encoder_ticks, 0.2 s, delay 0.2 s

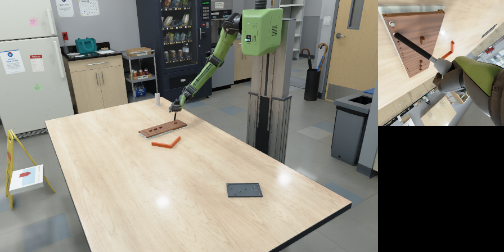R joints -26 38 77 23 -78, 399 -447 143, 89 -45 -2, 38 78 -49, 0, tips 35 63 103, 20 37 69, 5 36 69, -9 32 63. Torso joints 865. Base. Camera 1537 943 778, -63 -66 -40, -71 70 -4
1748,2480,2927,2312,1159,0,35,63,103,20,37,69,5,36,69,-9,32,63,865,0,0,2048

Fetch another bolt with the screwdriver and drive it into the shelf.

1743,2498,2944,2299,1177,0,34,65,102,21,44,57,5,46,58,-10,44,53,865,0,0,2048
